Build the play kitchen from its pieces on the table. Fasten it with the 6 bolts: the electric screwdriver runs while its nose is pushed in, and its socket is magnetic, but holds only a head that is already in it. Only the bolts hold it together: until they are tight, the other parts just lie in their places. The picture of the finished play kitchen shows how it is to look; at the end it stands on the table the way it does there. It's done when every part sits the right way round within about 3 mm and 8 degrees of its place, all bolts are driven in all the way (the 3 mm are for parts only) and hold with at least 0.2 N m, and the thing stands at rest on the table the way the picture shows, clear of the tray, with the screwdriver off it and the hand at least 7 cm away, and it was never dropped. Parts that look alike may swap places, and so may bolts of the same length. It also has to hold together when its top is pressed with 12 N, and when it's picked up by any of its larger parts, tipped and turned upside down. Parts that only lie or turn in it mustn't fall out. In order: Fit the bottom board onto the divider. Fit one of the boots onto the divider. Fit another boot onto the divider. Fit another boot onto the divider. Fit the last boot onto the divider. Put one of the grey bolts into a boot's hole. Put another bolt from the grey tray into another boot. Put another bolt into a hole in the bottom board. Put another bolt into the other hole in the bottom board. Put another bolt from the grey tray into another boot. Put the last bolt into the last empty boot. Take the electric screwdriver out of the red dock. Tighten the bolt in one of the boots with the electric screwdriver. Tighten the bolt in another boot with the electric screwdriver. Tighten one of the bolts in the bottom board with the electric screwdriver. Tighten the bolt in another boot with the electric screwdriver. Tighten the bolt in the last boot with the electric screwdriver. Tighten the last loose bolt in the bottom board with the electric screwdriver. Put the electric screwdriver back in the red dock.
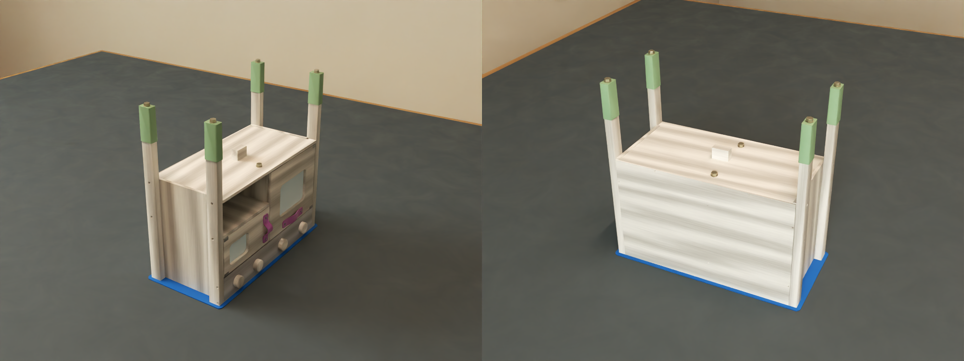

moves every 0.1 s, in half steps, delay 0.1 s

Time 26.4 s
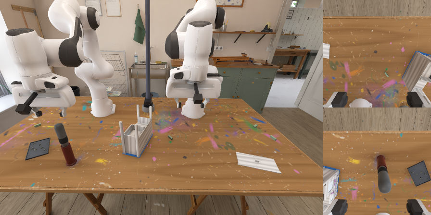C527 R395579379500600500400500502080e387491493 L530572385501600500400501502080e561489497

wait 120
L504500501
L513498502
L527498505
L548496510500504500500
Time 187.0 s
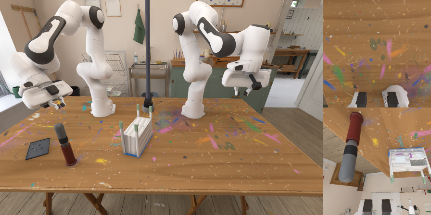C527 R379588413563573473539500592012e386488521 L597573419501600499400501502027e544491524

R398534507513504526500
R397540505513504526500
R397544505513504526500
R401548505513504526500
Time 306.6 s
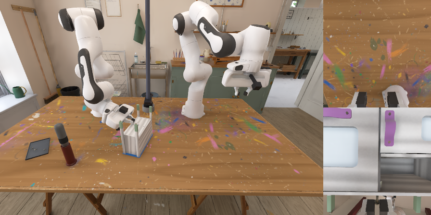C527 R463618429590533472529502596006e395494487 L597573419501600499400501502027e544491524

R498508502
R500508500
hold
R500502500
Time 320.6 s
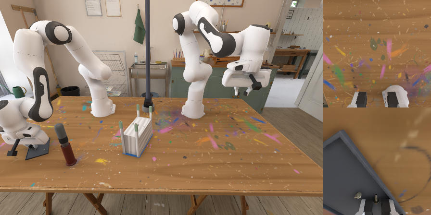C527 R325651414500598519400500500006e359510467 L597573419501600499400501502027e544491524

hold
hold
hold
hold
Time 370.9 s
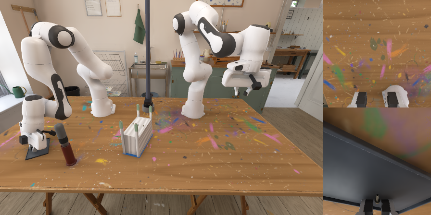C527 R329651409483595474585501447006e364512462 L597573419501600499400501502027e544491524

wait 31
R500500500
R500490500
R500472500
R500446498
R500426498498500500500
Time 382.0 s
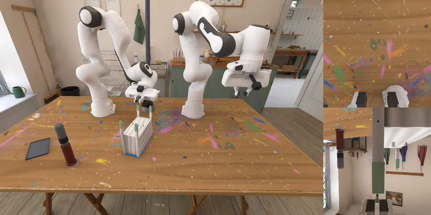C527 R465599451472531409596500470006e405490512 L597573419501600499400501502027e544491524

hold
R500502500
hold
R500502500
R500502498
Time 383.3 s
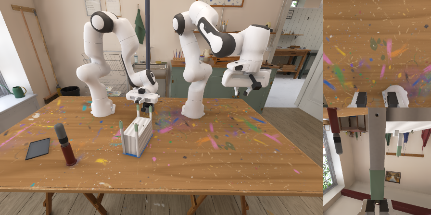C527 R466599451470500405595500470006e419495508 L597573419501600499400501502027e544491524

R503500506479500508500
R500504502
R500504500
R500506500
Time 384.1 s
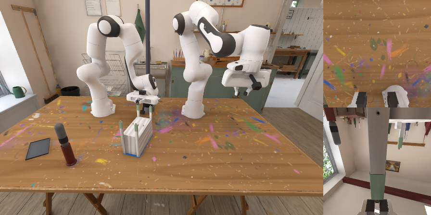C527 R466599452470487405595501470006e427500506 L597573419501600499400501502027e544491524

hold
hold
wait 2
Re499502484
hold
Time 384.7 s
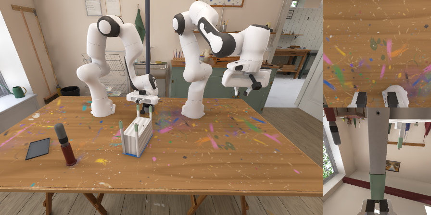C527 R466599452470487405595501470006e427500506 L597573419501600499400501502027e544491524

hold
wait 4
R498502500
R498500500
hold
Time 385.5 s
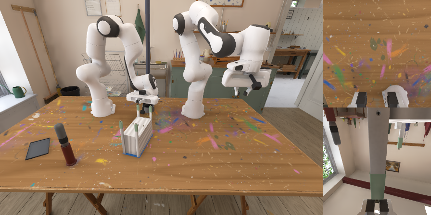C527 R466599452470488405595501470006e427500504 L597573419501600499400501502027e544491524

R500498500
R500496500504500497500
R500498498510500496500
R500500498519500495500
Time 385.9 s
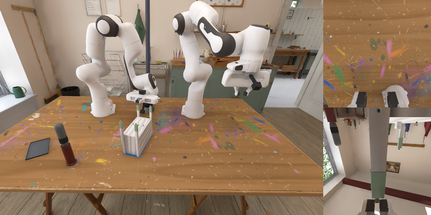C527 R466598452470490405595500470006e426499504 L597573419501600499400501502027e544491524

R498500498527500491500
R498500498531500491500
R499502496533500490500
R501502496531500491500
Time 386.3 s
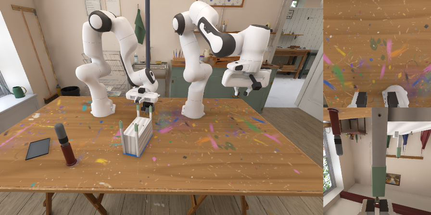C527 R465599452470510405595501470006e417494507 L597573419501600499400501502027e545491524

R502500498529500489500
R500498498523500492500
R500498498515500495500
hold
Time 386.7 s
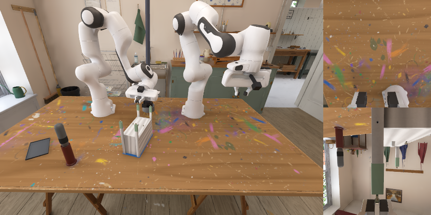C527 R466599452472529408596500470006e407491512 L597573419501600499400501502027e545491524

hold
R500500498500500500500
hold
hold
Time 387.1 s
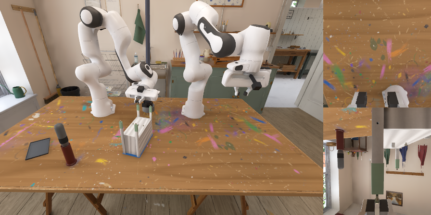C527 R466599451471531409595500470006e405490512 L597573419501600499400501502027e544491524

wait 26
R500502500502500498500
hold
R500502500
hold
R500502500
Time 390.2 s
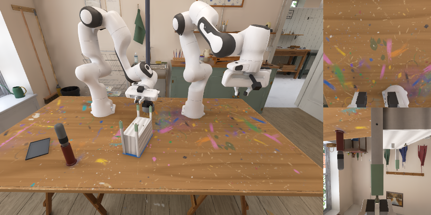C527 R466599451472531409595500470006e405490512 L597573419501600499400501502027e544491524

R500502500
R500502498
R500502498494500503500
R500502498489500504500
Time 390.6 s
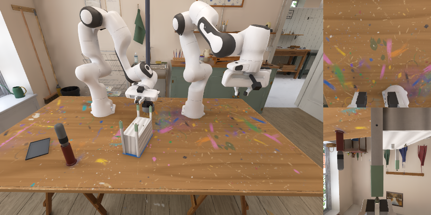C527 R466599451472531409595500470006e406490512 L597573419501600499400501502027e544491524

R500500500479500506500
R500498500471500509500
R500498502465500510500
R501498504463500510500
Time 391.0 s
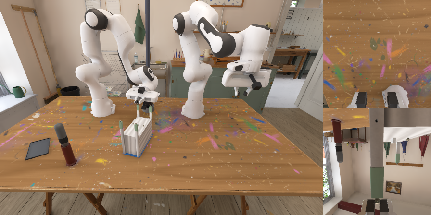C527 R466599451471515406595500470006e412492509 L597573419501600499400501502027e544491524

R501500504465500510500
R501500504469500511500
R501502504479500508500
hold
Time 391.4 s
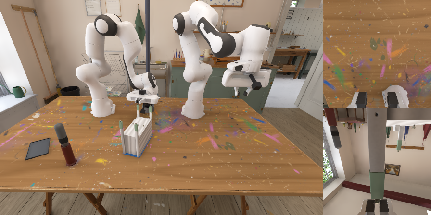C527 R466599452471491405596500470006e424498504 L597573419501600499400501502027e544491524

hold
R500500500
R500502500
R500504500
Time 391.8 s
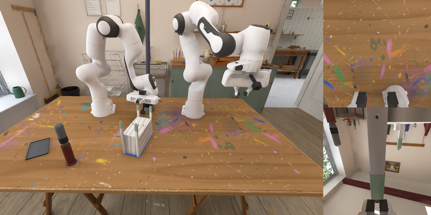C527 R466599452471488405596500470006e427500504 L597573419501600499400501502027e544491524

R500504500
R500504500
hold
hold
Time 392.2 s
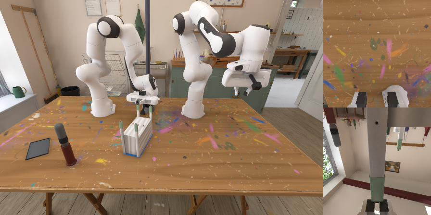C527 R466600452470488405596500470006e428500503 L597573419501600499400501502027e544491524

hold
hold
hold
Re500504486
hold
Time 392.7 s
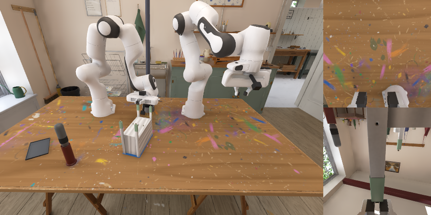C527 R466600452471488405596500470006e428501503 L597573419501600499400501502027e544491524

hold
hold
R500500500
R500500500500500500515
R500500500500500500513
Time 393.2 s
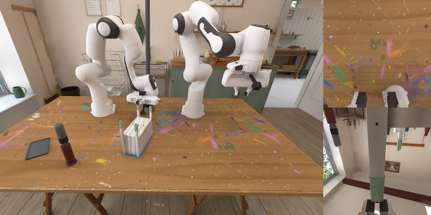C527 R466600452471488405596500470006e428501501 L597573419501600499400501502027e544491524

hold
hold
hold
hold
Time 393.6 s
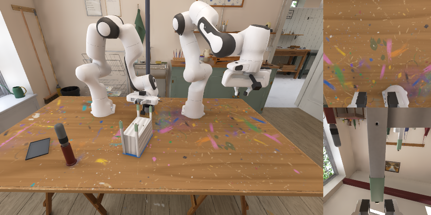C527 R466600452471488405596500470019e428501501 L597573419501600499400501502027e544491524

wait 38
R501494504
R503486508
R506468511500502500500
R504448510504504499500
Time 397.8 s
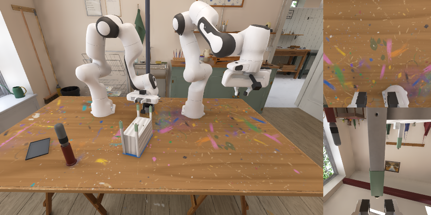C527 R466598454470488405595500470019e427500502 L597573419501600499400501502027e544491524

R489438498510508496500
R466444478515516493500
R451460462521522492500
R448476458525524490500
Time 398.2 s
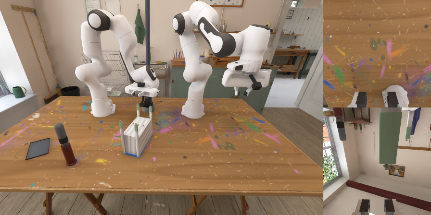C527 R462587451462497407593500462019e414493509 L597573419501600499400501502027e545491524

R453488461524524488539
R460492466524526486500
R464496470524526484500
R462498470524526484500
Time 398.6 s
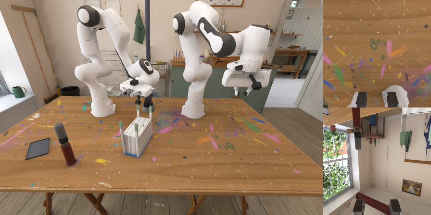C527 R453584444447517417584500446040e402489514 L597573419501600499400501502027e545491524

R460498470524524484500
R460498470521524482500
R462496470519526480500
R462498468519526480500
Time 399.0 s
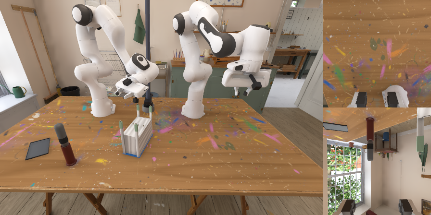C527 R445584438436536432573500431058e396488515 L597573419501600499400501502027e544491524

R462498470519524480500
R462496470519524479500
R462496470516524477500
R462498470514526477500
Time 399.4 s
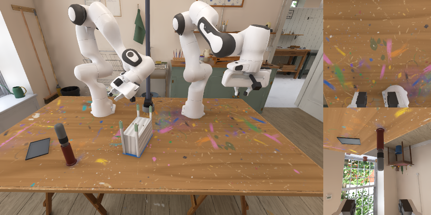C527 R437583431432554451558500419058e392488516 L597573419501600499400501502027e544491524

R462500470514526477500
R462498470514524475500
R462498470512524476500
R466498469510524476500
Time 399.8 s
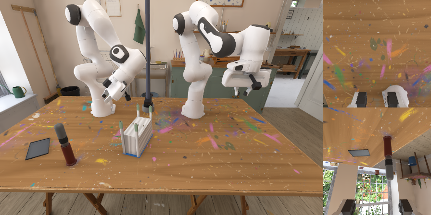C527 R429582425436570470542500409058e389488515 L597573419501600499400501502027e544491524

R467500471510524474500
R464500470510526474500
R466498469508524474500
R464500470506524475500
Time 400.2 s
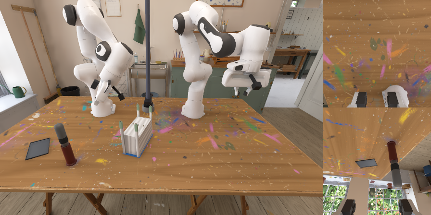C527 R421582418446583487525501403058e387488514 L597573419501600499400501502027e544491524

R466498469503524473500
R464500470503526473500
R466500469503524473500
R464502468501524471500
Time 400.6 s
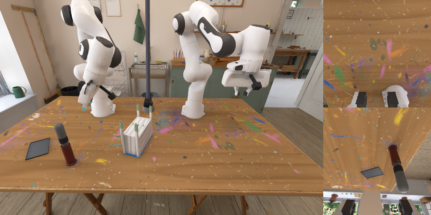C527 R414582412462592498506501400058e385488512 L597573419501600499400501502027e544491524

R464502468499524472500
R464504468498526474500
R461504464498526474500
R454506459495524472500
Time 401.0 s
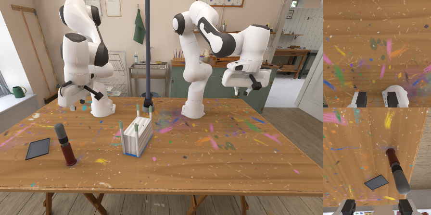C527 R407582405481598503488501401058e384488510 L597573419501600499400501502027e544491524

R449510454496522474500
R449516452495518481500
R450522456496514487500
R459526462497508492500
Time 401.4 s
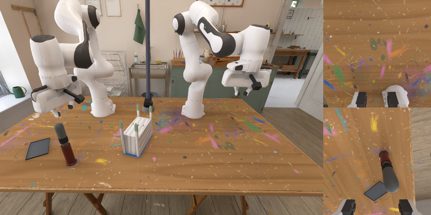C527 R396585395498600501473501404058e383488505 L597573419501600499400501502027e544491524

R471528475
R484524489
R493516497
R498510500
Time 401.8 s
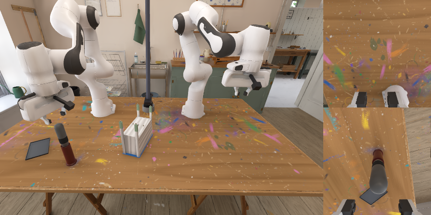C527 R390590390500600501471501404058e385490499 L597573419501600499400501502027e544491524

hold
hold
hold
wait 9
L494502501
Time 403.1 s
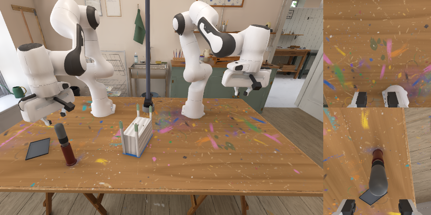C527 R390591390500600500471500404058e385490498 L597573419501600499400501502027e545491524

L482508503
L465516508502498500500
L447524513504496499500
L432530516510492500500
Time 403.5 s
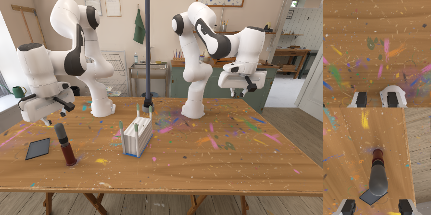C527 R390591390500600500471500404058e385490498 L592575420501600500400501501027e543492525

L420536516518484501500e486504498
L422534518525478502500
L430530518527478503500
L438528517530476507500
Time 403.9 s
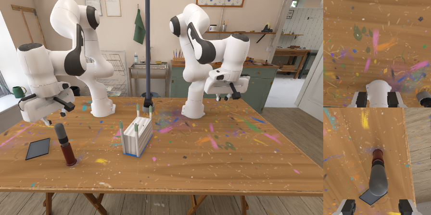C527 R390591390500600500471500404058e385490498 L576583424500599514401501488027e540493526

L444526516530476509500
L447524513528476509500
L447524513528476509500
L448522515528476511500
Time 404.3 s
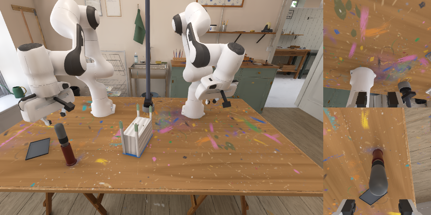C527 R390591390500600500471500404058e385490498 L564588428491594533404501471027e544491519

L448520515529474513500
L447518513527474514500
L447520513525476516500
L445520511525476518500
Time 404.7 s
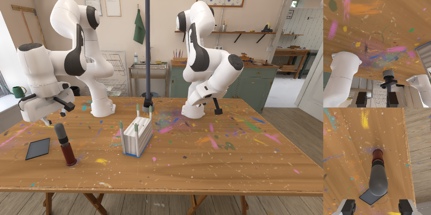C527 R390591390500600500471500404058e385490498 L552593431476584548411501454027e550489511

L445522511525474518500
L445522511523474518500
L445520511522474521500
L445520511522476521500
